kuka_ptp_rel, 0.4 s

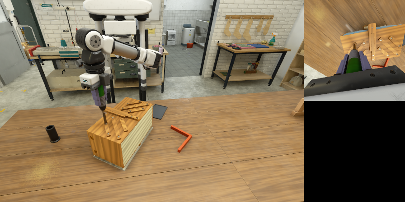R joints -30 93 67 80 -88 -113 70, 805 -82 1059, 0 0 -100, -86 51 0, 31. Torso joints 631. Base. Camera 1335 30 1380, -83 14 -54, 15 99 2

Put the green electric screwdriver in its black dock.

PTP_REL {A1 2.23, A2 8.37, A3 8.78, A4 2.24, A5 -10.82, A6 7.72, A7 -6.82}
GRIP(0.0)
SET_torso({t1 1.3})
